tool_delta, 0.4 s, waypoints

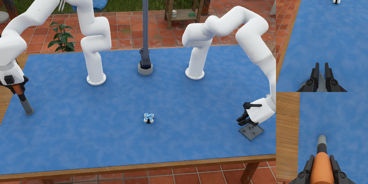R -623 855 874, 0 100 0, 97 0 26, 38. L 536 958 744, -63 78 -2, -7 -3 100, 14. Camera 1045, 0 71 70, 100 0 0

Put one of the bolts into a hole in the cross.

R500500500500500500490 L443488501500508506501
